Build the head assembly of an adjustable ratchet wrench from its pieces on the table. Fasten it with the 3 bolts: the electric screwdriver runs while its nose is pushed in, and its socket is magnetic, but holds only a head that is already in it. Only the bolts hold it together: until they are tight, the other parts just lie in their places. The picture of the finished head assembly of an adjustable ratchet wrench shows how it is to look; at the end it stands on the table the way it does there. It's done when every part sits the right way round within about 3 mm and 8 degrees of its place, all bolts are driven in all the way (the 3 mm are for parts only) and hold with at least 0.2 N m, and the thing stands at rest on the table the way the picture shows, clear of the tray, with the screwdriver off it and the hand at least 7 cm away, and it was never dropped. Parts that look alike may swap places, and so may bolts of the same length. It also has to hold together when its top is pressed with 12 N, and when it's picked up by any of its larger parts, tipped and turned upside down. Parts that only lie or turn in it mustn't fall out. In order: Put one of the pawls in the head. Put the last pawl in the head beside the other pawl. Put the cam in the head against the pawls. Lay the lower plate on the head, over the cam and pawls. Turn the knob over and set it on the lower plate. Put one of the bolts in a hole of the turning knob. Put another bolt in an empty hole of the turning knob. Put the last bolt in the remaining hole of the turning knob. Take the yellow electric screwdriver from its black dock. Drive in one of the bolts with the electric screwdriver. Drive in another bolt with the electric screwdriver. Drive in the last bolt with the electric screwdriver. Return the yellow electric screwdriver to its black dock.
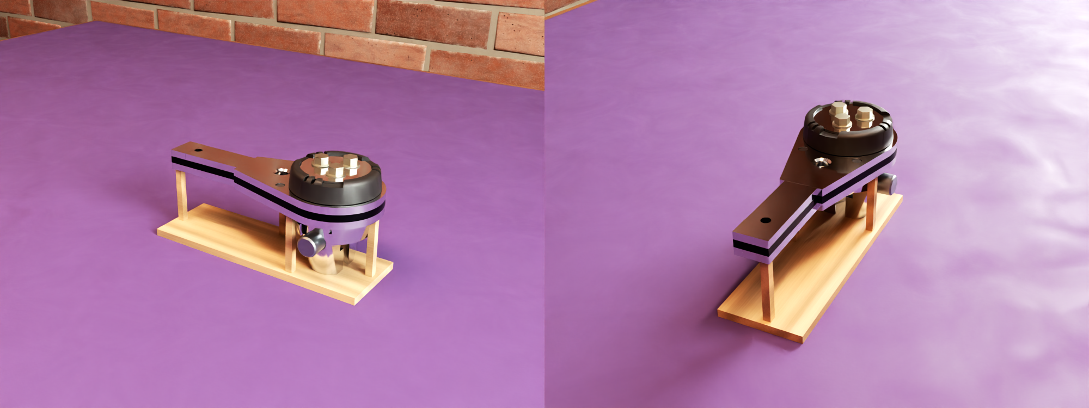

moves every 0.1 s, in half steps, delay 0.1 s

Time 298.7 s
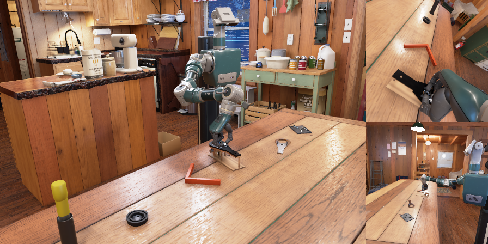C518 R539624545521598507415521453004t518532607i518558608m507545563r489543556l478542551e500582620

R497504500
R497502503497500508500
R500500503493500515500
R504500504488500519500
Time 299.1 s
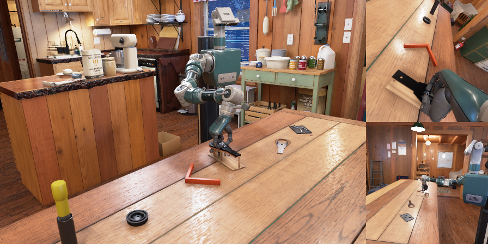C518 R539625545517598505414517452004t518532607i518558608m507545563r489543556l478542551e501582620

R504500504488500519500
R504498504491500517500
R503498503494500511500
hold
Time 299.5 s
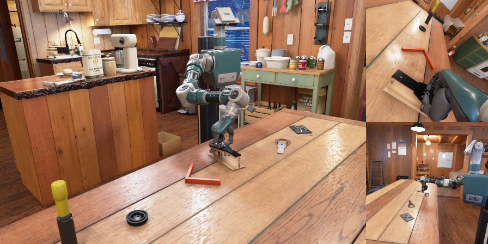C518 R539625545504600498413502451004t518532607i518558608m507545563r489543556l478542551e503583620

R501498501
hold
hold
hold
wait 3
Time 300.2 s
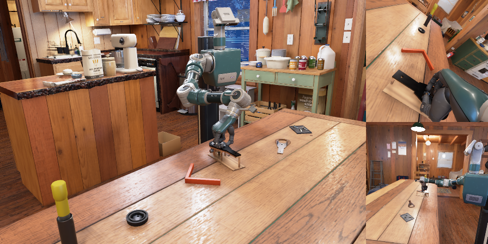C518 R539625545503600497413501451004t518532607i518558608m507545563r489543556l478542551e503583620

Rt500504498i501496498
Rt500501500i500499500
Rt500499500i500501500
Rt500498500i500502500
Rt500498500
Rt500499500i500503500m500499504r500499502l500499501
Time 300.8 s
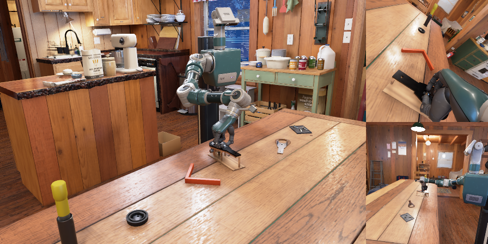C518 R539625545503600497413501451006t518531607i518560608m507545563r489543556l478542551e503583620

Rt500501500m500500506r500498506l501498505
R501492504t500501499m500500506r500499504l500499504
R501482507t500497499i499504499m499500506r501497504l501498504
R498474513t500495499i499506499m499499505r501498504l501499504
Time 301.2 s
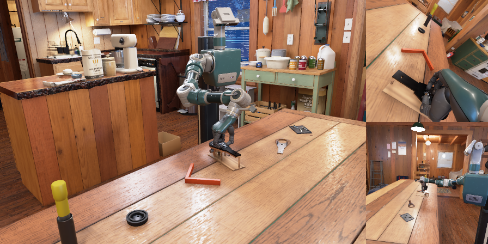C518 R539624545503600497413501451007t518531607i518562608m507544569r490541560l478540555e503582620

R498474516t499495500l501499504
R498480516m500500502r500500502
R500486514r500500502
Rl500500501
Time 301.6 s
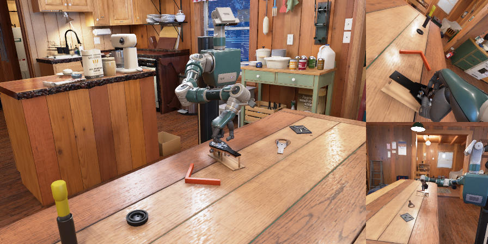C518 R538620547503600497413501451015t517526606i517568607m506543574r491539564l479539559e500582620

Rr500501501
Rr499501501
hold
hold
hold
hold
R500498503
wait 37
Rt501500501i500501502
Rt501494509i498508511
Rt500481517i497522517
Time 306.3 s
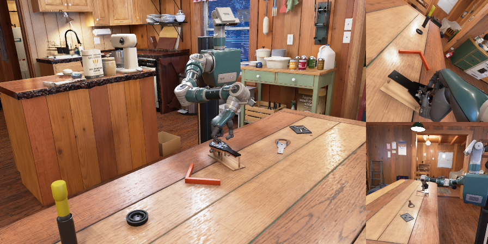C518 R538619548503600497413501451016t517526607i517569609m506544574r490540566l479539560e500582620

Rt499470516i498530514
Rt500470507i500524505
Rt498481500i501514499
Rt498490498i501506498
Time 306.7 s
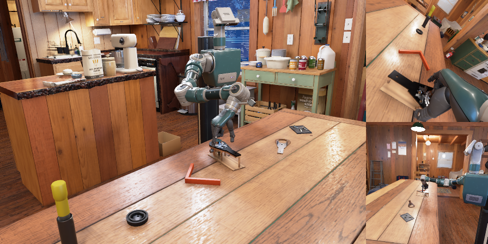C518 R538619548503600497413501451063t517494624i515600625m506544574r490540566l479539560e500582620

Rt498496499
hold
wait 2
Rt500508502i500497501
R503496506497500497500t500514502i500491501
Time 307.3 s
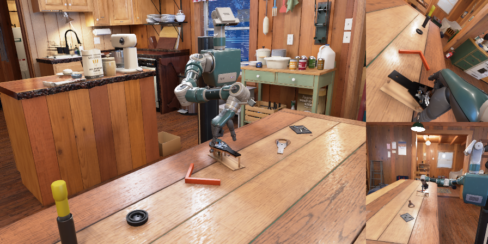C518 R538619548503600497413501451069t515489623i515602625m506544574r490540566l479539560e500582620

R504492510496500493500t500515501i500488501
R502488514492500488500t500511500i500490500
R501488516488498484500t500509499i500491499
R501486513488498481500t500511500i500491500
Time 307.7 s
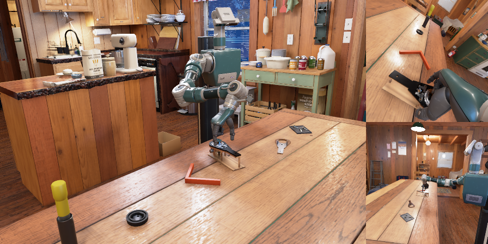C518 R539618550511599491413505451045t515506625i515588626m506544574r490540566l479539560e495583622

R503486511488498481500t500513500i500489500
R501488510491500484500t500512500i500488500e470500509
R500492508495500491500t500509500i500489500
Rt500509500i500487500
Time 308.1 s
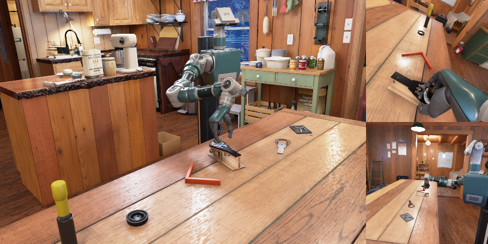C518 R539615551521596485414511450024t515520624i515574626m506544574r490540566l479539560e489583624

R501498504500500497500t500509500i500494500
R500498503t500503500i500493500
R500498503500500500500t500504500
Rt500502499i500495499
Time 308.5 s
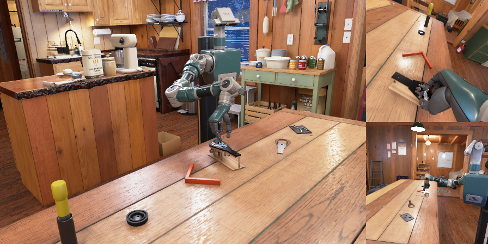C518 R540615551523596485414512450013t515526625i516565626m506544574r490540566l479539560e488584624

Rt501508498i501491497m500500498r500500498l500500498
Rt500502500i499500500m500500501r501500500l500501500
R501500501m500500501l500500501
R501502501r500500501l500500501
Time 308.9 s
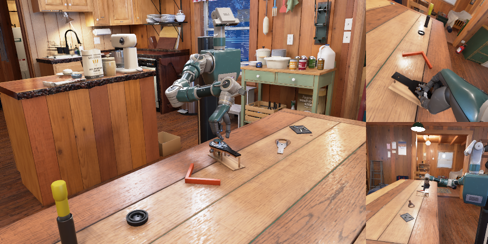C518 R540615551522596485414512450008t515530624i515563625m506543574r490540566l479539559e488584624

R501506501
R501508501
R501508501
R501506501
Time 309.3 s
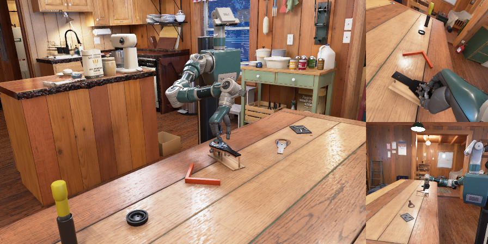C518 R540617551522596485414512450009t515530625i515564626m506544574r490540566l479539560e489584624

R500506503
R500506503
R500506503
R501504501
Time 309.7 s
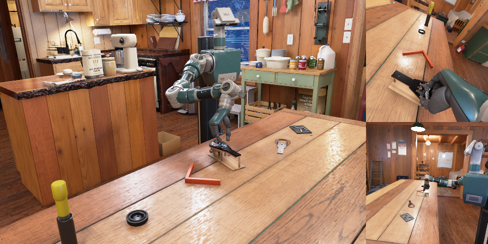C518 R540619551522596485414512450009t515530625i515564626m506544574r490540566l479539560e489585625

R501502501
R501502501
R500502503
R500502503
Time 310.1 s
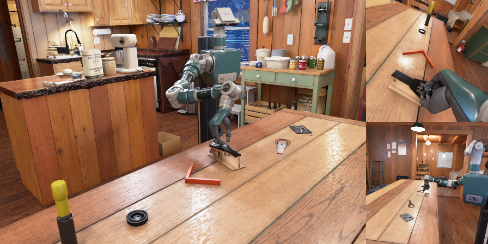C518 R540620551522596485414512450009t515530625i515564626m506544574r490540566l479539560e489585625

R500502503
R503502503
R503502503
R501502501
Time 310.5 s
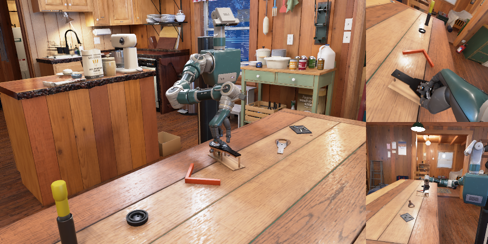C518 R540620551522596485414512450009t515530625i515564626m506544574r490540566l479539560e489586625

R500502503
R500502503
R500498503
hold
hold
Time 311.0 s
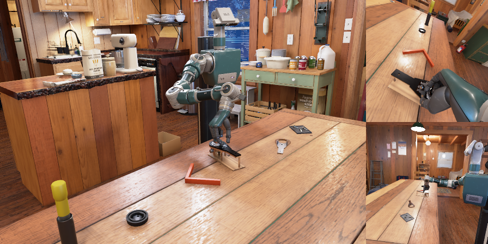C518 R540621551522596485414512450009t515530624i515564625m506544574r490540566l479539560e489586625

Ri500501500
hold
Ri500501499
hold
Ri500501500
Ri500500501
hold
hold
R501500501
R501502501
Ri499501500
R501502504
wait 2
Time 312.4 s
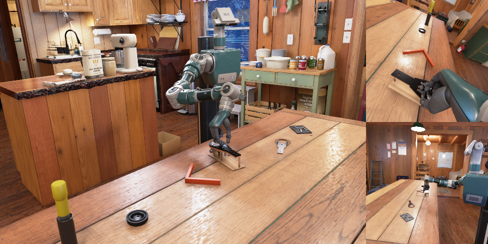C518 R540621551522596485414512450009t515530624i515564626m506544574r490540566l479539560e489586625

R501500504
hold
R503500503
hold
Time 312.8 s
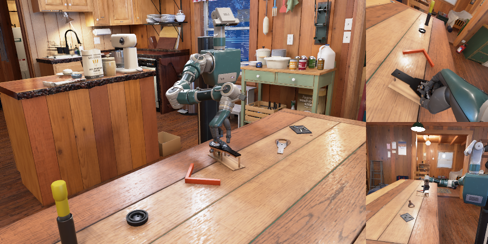C518 R540621551522596485414512450009t515530624i515564626m506544574r490540566l479539560e489586625

R504500504i500501499
hold
hold
R503500503
R504500504
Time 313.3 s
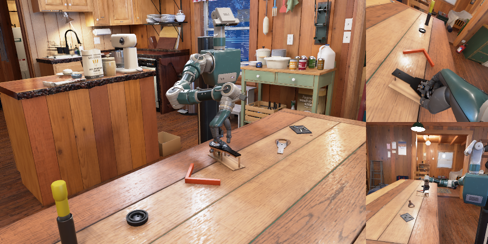C518 R540621551522596485414512450010t515530624i515565625m506544574r490540566l479539560e489586625

Ri499500501
R501500504i499499501
hold
R500502506i500498500
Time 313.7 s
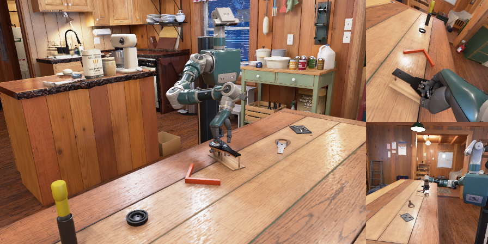C518 R541621551522596484414512450010t515530624i515566626m506544574r490540566l479539560e489586625

hold
R501502507i500498500
R501500507
Ri500497499
hold
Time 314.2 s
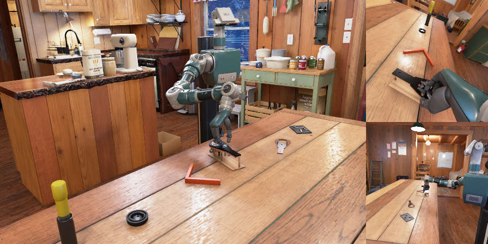C518 R541621551522596484415512449010t515530624i515566626m506544574r490540566l479539560e489586625

Ri500496499
Ri499496499
Ri499495499
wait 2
Ri500494499e573610536
hold
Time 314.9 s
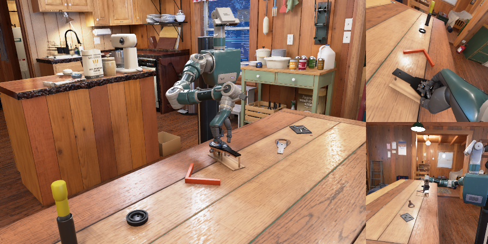C518 R541619551522596484415511448011t515530624i515567626m506544574r490540566l479539560e492591626

Ri500493498
R493504504i500501500
R499494501i499504501
R499488501499500501500
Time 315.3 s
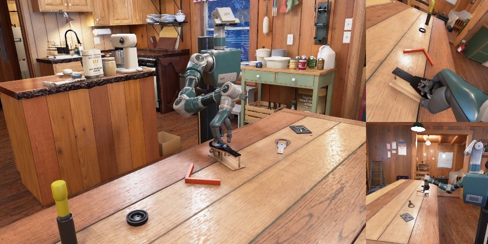C518 R541620552522596485415512449008t515530624i515561625m506544574r490540566l479539560e498600630

R496480498500502508500i500504501
R490476495500504517500i500502500
R489480494501502518500i500501500
R489484494500502517500
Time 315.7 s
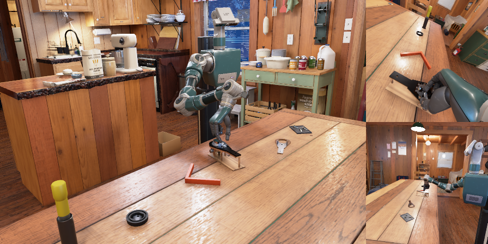C518 R538617551513598485413504451009t515530624i515564626m506544574r490540566l479539560e500597627

R492490497
hold
hold
hold
hold
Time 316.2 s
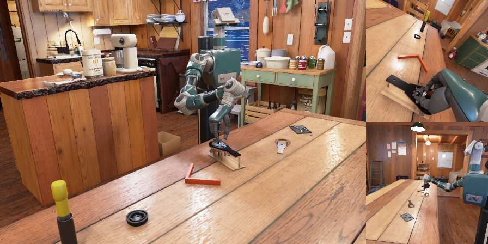C518 R537616550509598484413500451009t515530624i515564626m506544574r490540566l479539560e500596626

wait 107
R503494503500498503500
R508490503500492503500
R518484505500484500500
R527482505499474499500
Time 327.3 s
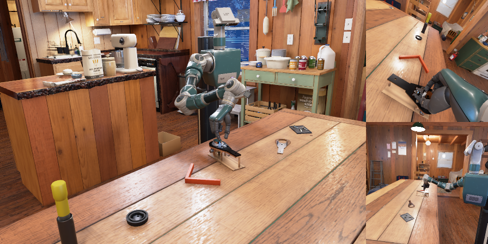C518 R539614550509599485416500446009t515530624i515564626m506544574r490540566l479539560e500595626

R540480504499462499500
R549482503499452499500
R555480503499446499500
R556482504499442499500
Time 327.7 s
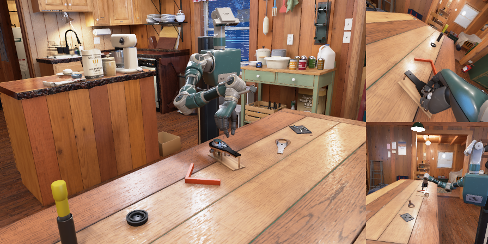C518 R549610550514598488438500421009t515530624i515564626m506544574r490540566l479539560e499594626

R556482507499442499500e487490498
R551484510499442499500
R541484511500442497500
R531488515500442497500
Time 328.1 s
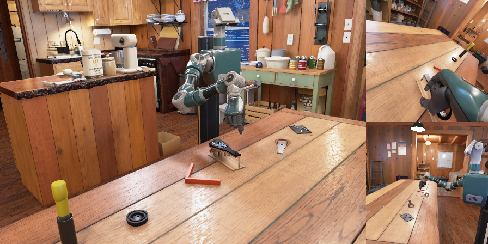C518 R560607552518598495477500403009t515530624i515564626m506544574r490540566l479539560e496592626

R524492519500444497500
R516498523500444497500
R512498524500442497500
R512500524500442497500
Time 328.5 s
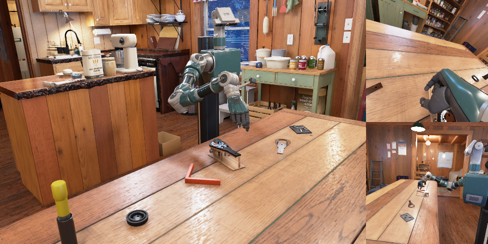C518 R564606556519598504520500402009t515530624i515564626m506544574r490540566l479539560e490592627

R511498523500442497500
R509498524500442497500
R508498523500442497500
R505498526501444499500
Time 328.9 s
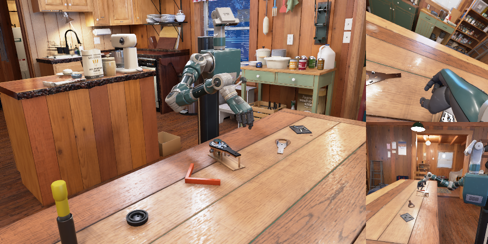C518 R566606561518598512559499419009t515530624i515564626m506544574r490540566l479539560e488591628

R499496528501444499500
R492498532501442499500
R482500536501442499500
R474498539500442500500
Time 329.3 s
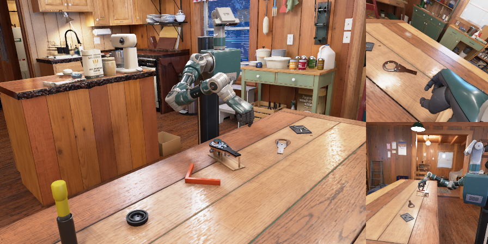C518 R564606568512597519587499451009t515530624i515564626m506544574r490540566l479539560e488590627

R468496542500442500500
R466496543503442500500
R463498543503444500500
R466500540501448501500
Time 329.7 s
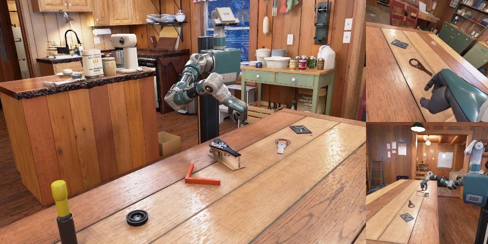C518 R556606577503597523600499491009t515530624i515564626m506544574r490540566l479539560e487588627

R472500535501456501500
R481498526501466501500
R487498518501478501500
R491498511501488501500
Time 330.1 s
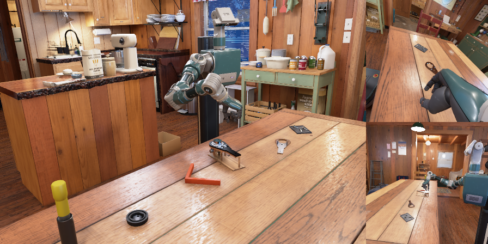C518 R551606582496597523598499517009t515530624i515564626m506544574r490540566l479539560e488587626

hold
hold
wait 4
B500497502
B501491505
